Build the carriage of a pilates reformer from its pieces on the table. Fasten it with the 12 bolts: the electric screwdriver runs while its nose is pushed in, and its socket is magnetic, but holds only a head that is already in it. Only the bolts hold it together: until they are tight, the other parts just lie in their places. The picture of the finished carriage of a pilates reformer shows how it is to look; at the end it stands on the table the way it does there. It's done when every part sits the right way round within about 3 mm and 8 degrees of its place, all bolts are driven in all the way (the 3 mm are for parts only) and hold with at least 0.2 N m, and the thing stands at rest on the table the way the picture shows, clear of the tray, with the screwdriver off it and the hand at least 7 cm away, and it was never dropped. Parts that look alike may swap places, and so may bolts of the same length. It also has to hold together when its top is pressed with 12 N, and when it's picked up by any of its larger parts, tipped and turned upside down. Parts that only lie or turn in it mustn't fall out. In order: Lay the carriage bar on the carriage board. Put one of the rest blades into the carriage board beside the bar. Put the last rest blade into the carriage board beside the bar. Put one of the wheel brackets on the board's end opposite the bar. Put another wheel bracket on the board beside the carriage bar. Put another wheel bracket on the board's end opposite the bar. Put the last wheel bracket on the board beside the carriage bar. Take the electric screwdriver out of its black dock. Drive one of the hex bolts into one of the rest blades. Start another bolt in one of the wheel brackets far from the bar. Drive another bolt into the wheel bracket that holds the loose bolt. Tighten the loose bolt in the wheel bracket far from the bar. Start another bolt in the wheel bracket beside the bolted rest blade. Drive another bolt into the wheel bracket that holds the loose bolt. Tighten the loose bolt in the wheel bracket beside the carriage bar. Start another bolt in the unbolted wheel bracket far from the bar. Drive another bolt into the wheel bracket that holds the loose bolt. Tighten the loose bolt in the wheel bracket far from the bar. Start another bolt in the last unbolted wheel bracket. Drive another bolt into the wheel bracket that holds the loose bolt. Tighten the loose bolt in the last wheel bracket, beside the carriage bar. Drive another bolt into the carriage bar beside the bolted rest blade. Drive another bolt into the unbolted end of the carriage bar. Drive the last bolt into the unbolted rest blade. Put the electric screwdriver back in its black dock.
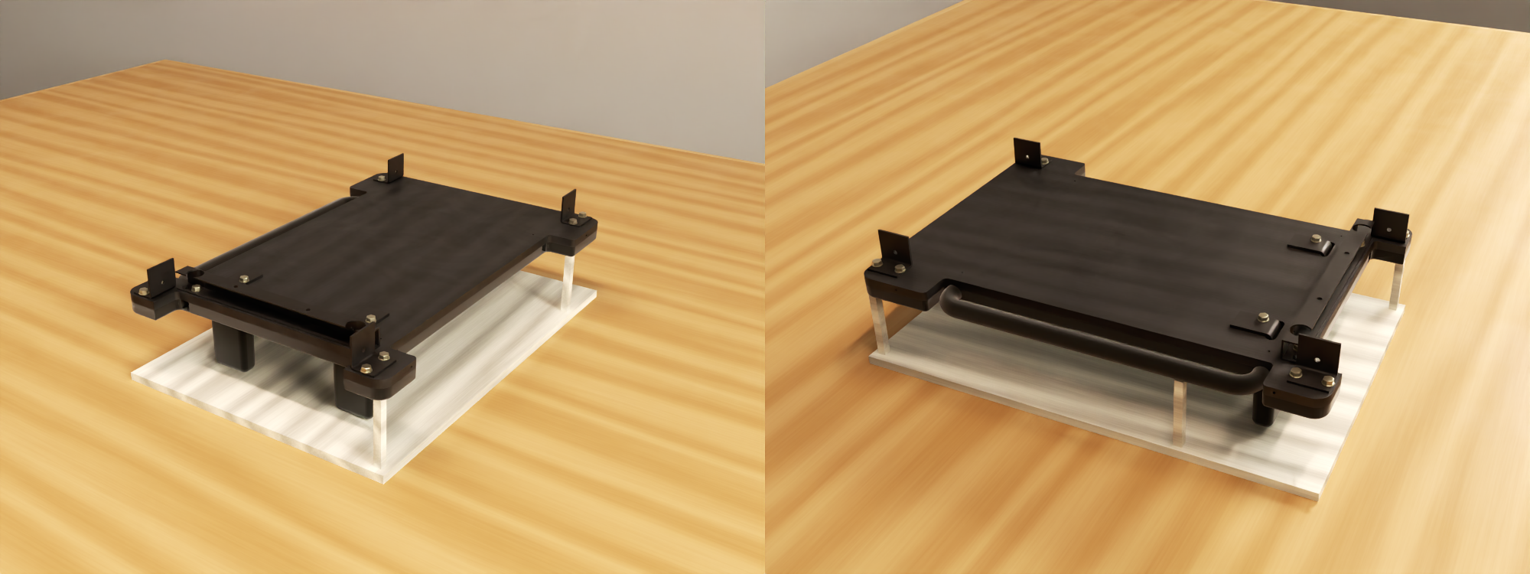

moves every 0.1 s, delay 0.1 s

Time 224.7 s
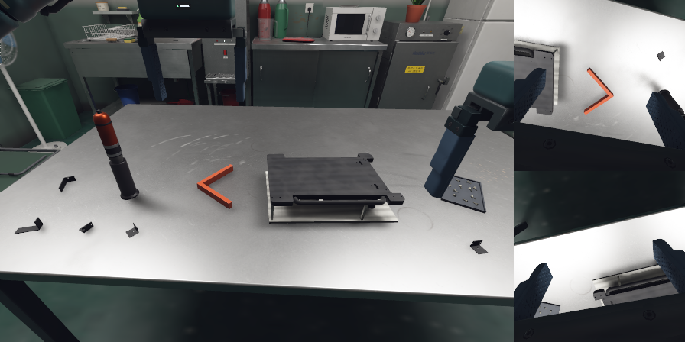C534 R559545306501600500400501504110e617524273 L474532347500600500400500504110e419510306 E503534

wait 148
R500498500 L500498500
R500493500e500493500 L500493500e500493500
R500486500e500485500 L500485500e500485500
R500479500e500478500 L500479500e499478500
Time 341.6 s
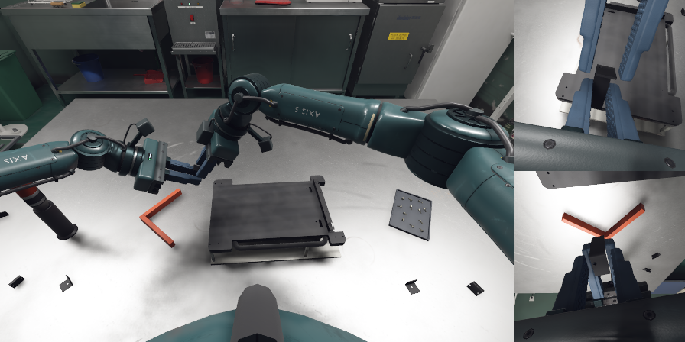C544 R463599353448585502516513402025e557551315 L461605354583552520516511402016e376553283 E500544

hold
hold
hold
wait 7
L500500500500500500510
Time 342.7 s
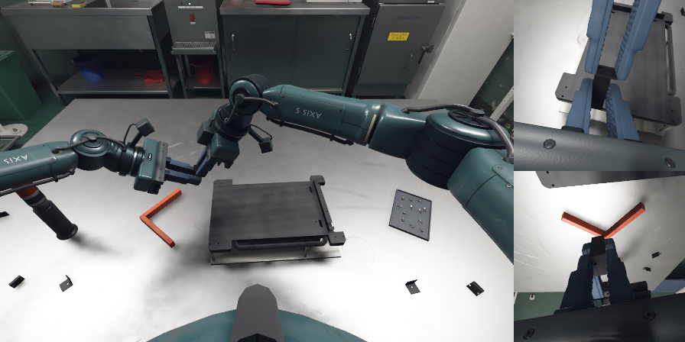C544 R463599353447585502516513402016e557551315 L461605354583552520516511402016e376553283 E500544

hold
hold
L500500500
L497498499
L490494497
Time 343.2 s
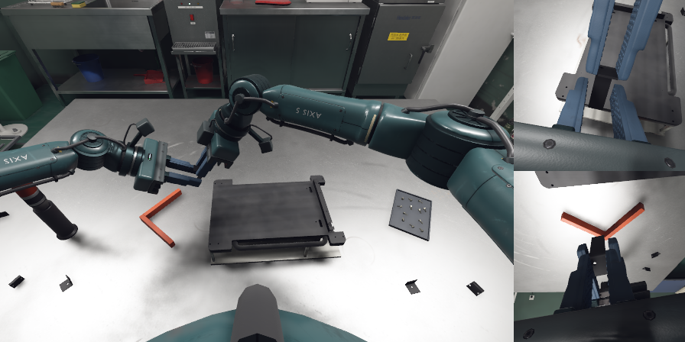C544 R463599353447585502516513402016e557551315 L461605354583552520516511402026e376553283 E500544

L484490496
L483489496
L486491496
L492495498
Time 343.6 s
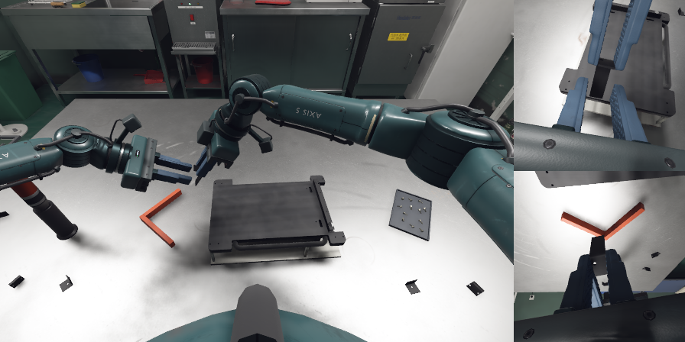C544 R463599353447585502516513402016e557551315 L455601353583552520516511402026e373551278 E500544

hold
L500500500
hold
hold
hold
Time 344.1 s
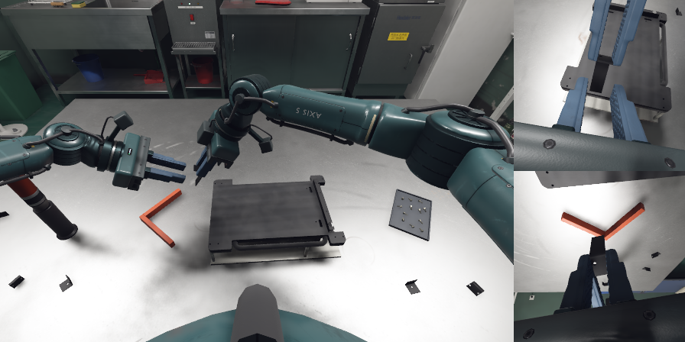C544 R463599353447585502516513402016e557551315 L454600352583552520516511402026e372551278 E500544

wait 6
R503500501500500499500 L498499499
R511501502500500497500 L492496496498501501500
R523503504500501494500 L486495490495503505504
R536504506500502490500 L483499477489507514500
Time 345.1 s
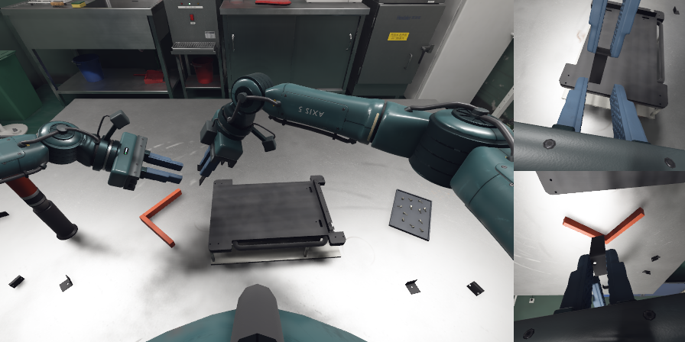C544 R468599354451587503516512402016e560550315 L451599350582555516514508401026e372549276 E500544

R546504508500502487500 L481504465484509523508
R551504509499502485500 L478505463484505529500
R553504509498502485500 L476505465488499533504
R552505509498502485500 L476505468494493535500e497476495
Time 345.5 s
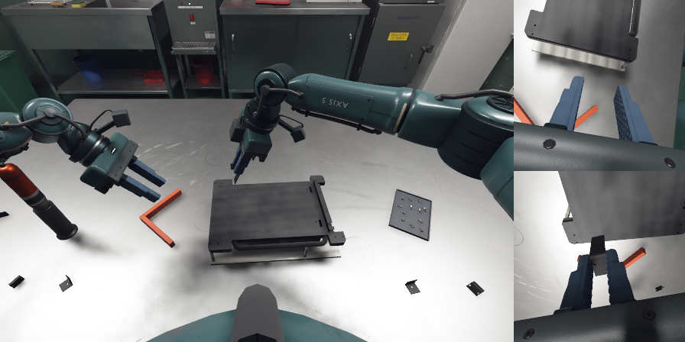C544 R486601358467594503515509402016e565546315 L442601337560580498507492401038e371542276 E500544

R553505509498503485500e514490497 L477504472499489533500
R552504509497503485500 L483502479503489525500e498486494
R552505509497503485500 L489502486503491517500
R552501509496504486500 L495499494502495508500
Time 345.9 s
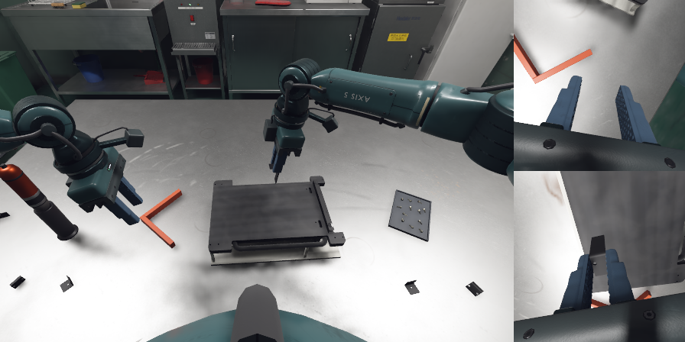C544 R512603362492600500512501401016e573542313 L433602326519598504526499403038e369533273 E500544

R548503508496504487500 L499499498501499502505
R534512506497503491500
R520519504498502494500
R509521501 L500501500499500500497
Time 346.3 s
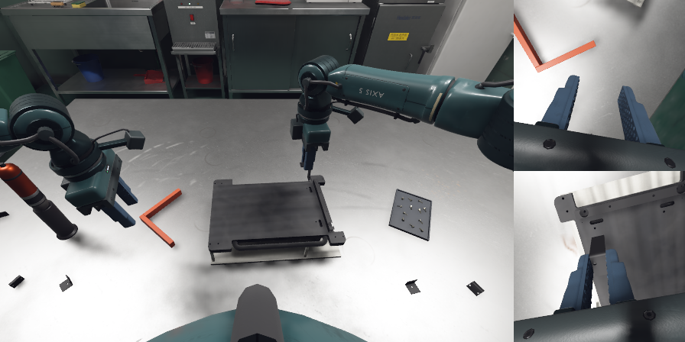C544 R528607365506600496507495400016e574543313 L433601325517598505527500404043e369533273 E500544

R502517500
R500510499
hold
hold
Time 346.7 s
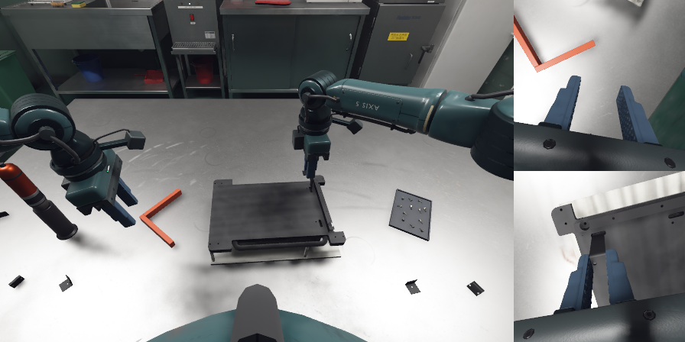C544 R528612365506600496507495400016e574545313 L433602325517598504527500404040e369533273 E500544

hold
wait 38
R500503499
R501505499
R501506499
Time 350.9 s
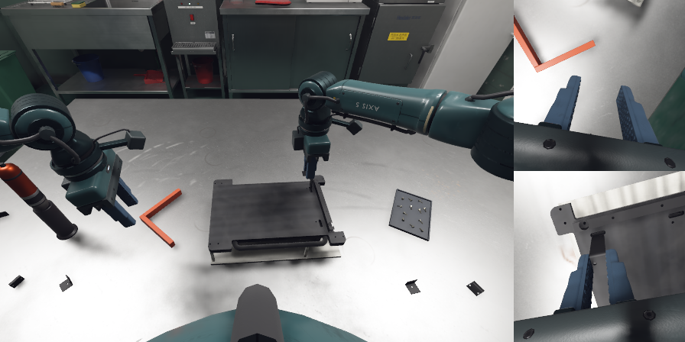C544 R528613364506600496507495400016e574545313 L433602325517598504527500404040e369533273 E500544

R501506500
R501506500
R500506500
R500506500
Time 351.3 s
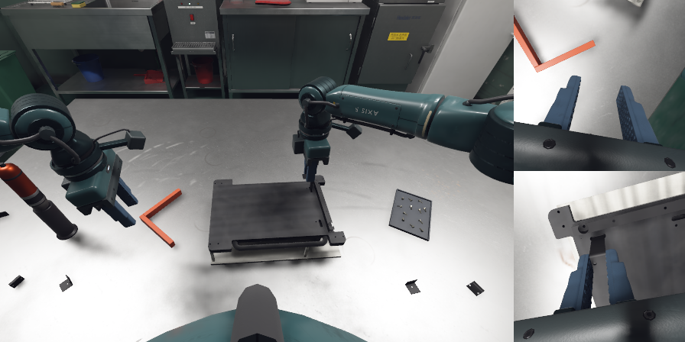C544 R528616364506600496507495400016e574547312 L433602325517598504527500404040e369533273 E500544

R499505501
R499505501
R498505501
R499506501
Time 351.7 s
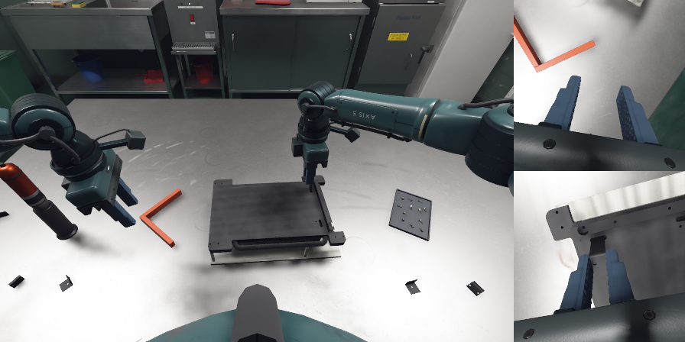C544 R528618365506600495506495400016e573548313 L433602325517598504527500404040e369533273 E500544

R500500500500500500500
R499498501
hold
hold
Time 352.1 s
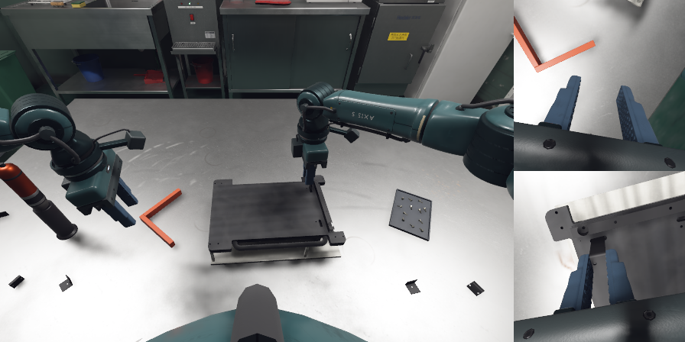C544 R528618365507600495506494400016e573548313 L433602325517598504527500404040e369533273 E500544

hold
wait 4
R498501499
R498502498
R498503498501499501500
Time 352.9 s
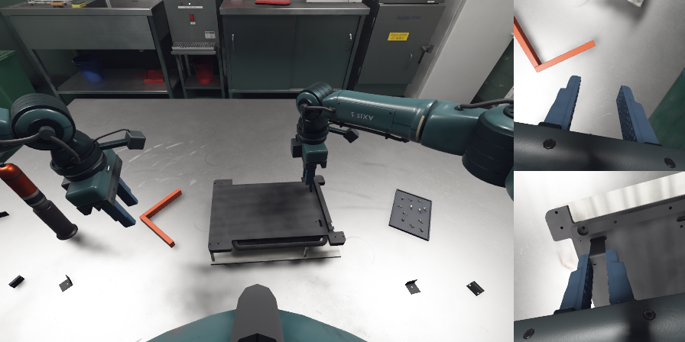C544 R528618365507600496506495400016e573548313 L433602325517598504527500404040e369533273 E500544

hold
R500502498
R501502499
R502501499
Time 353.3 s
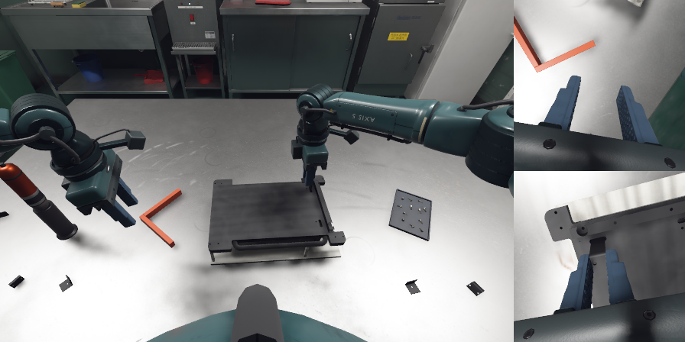C544 R528619364507600497507496400016e574548312 L433602325517598504527500404040e369533273 E500544

R503501499
R502502500
R501503500
R500503501
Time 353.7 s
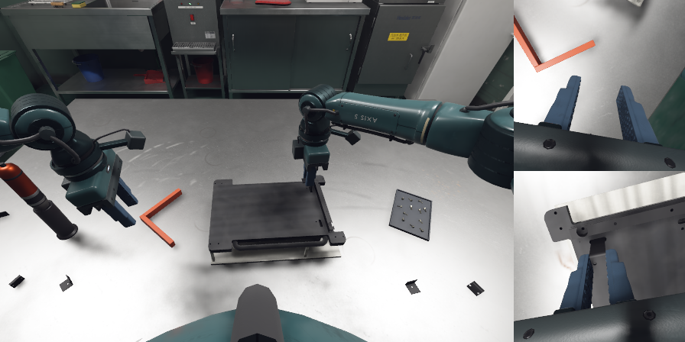C544 R528619364506600496507496400016e574548312 L433602325517598504527500404040e369533273 E500544

R500503502
R499502502
R499502503
R499502502
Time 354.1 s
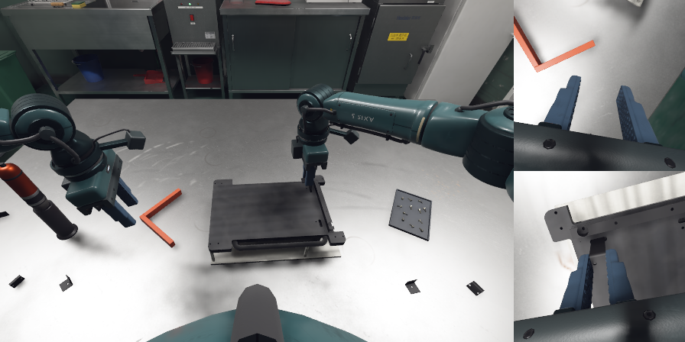C544 R528619365507600495507495400016e573548313 L433602325517598504527500404040e369533273 E500544

R499501501
hold
hold
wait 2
Re501508499
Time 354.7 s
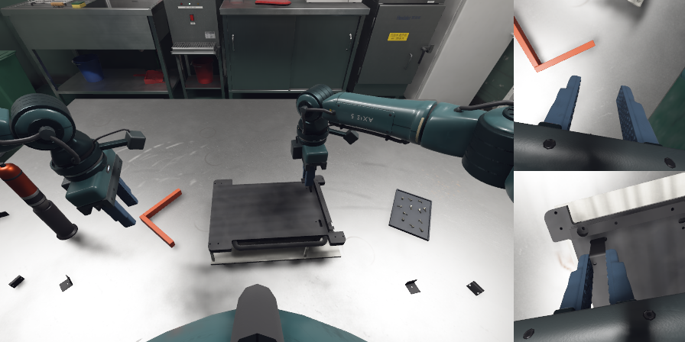C544 R528619365507600495507495400016e573548313 L433602325517598504527500404040e369533273 E500544

hold
R499501501
R500502500502500502500
R501502500503500503500
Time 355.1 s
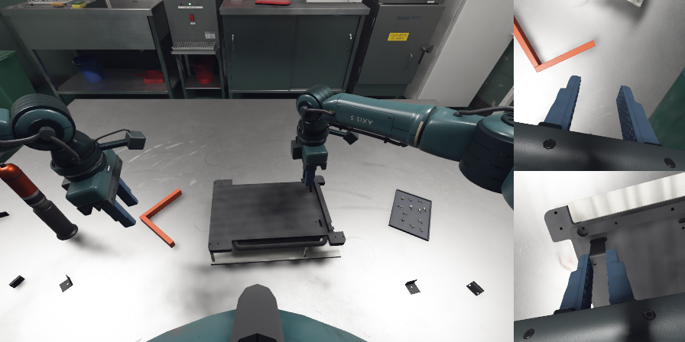C544 R528619365507600496507495400016e574550312 L433602325517598504527500404040e369533273 E500544

R501502499503500504500
R501502499503500503500
R501504499502500502500
R501507499501500502500
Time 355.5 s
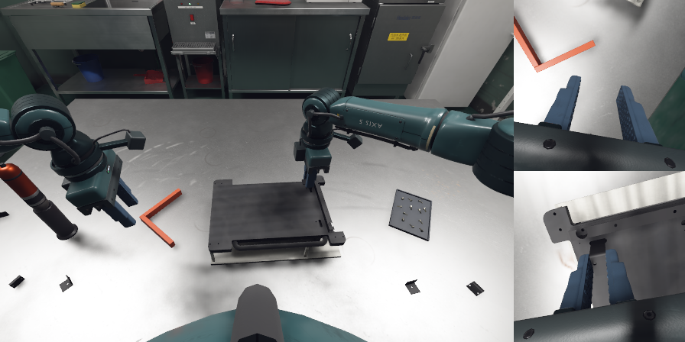C544 R529620364502600500507500400016e578551311 L433602325517598504527500404040e369533273 E500544

R501509499
R501510499500500500500
R500510499
R500509499
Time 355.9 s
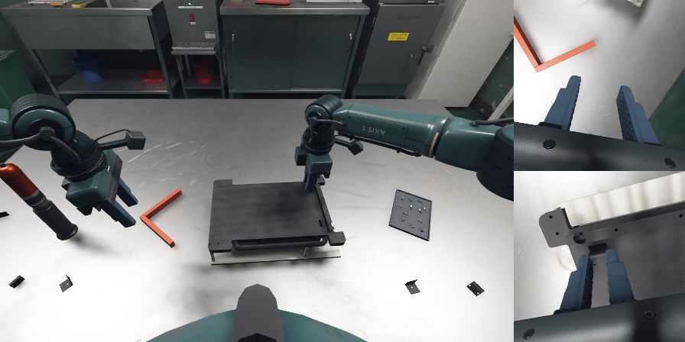C544 R529624364501600501507501400016e579553310 L433602325517598504527500404040e369533273 E500544

R500508499
R500506499
R500505499
R500504499
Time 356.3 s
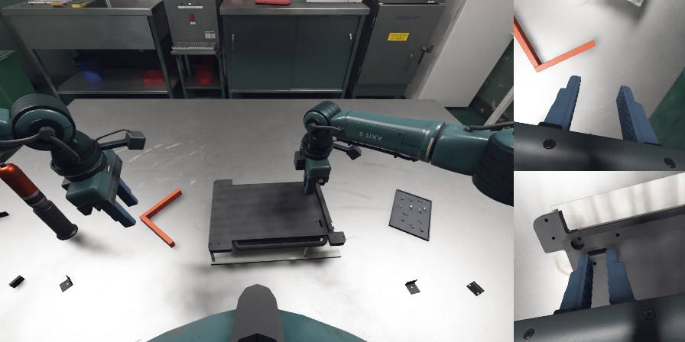C544 R529627364501600501507501400016e578554310 L433602325517598504527500404040e369533273 E500544

hold
hold
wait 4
R500503499500500500515
R500503499500500500507
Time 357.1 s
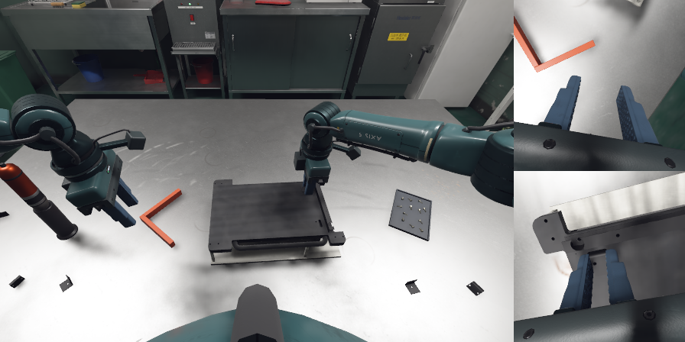C544 R529627364501600501507501400016e578554310 L433602325517598504527500404040e369533273 E500544

hold
hold
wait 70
R500502499
R500496499
